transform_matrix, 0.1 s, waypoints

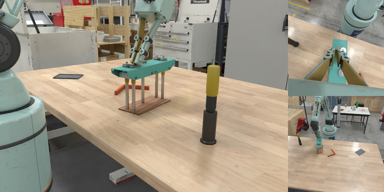R 362 -319 204, -46 16 -87, 32 95 0, 8. Base. Camera -567 -690 371, 90 33 -30, 35 -94 0
matrix: -0.828 0.318 -0.463 0.362 0.275 0.948 0.159 -0.319 0.489 0.004 -0.872 0.204; gripper: 0.008
base: 0.000 0.000 0.000

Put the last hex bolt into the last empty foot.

matrix: -0.828 0.317 -0.463 0.361 0.275 0.949 0.157 -0.320 0.489 0.003 -0.872 0.204; gripper: 0.007
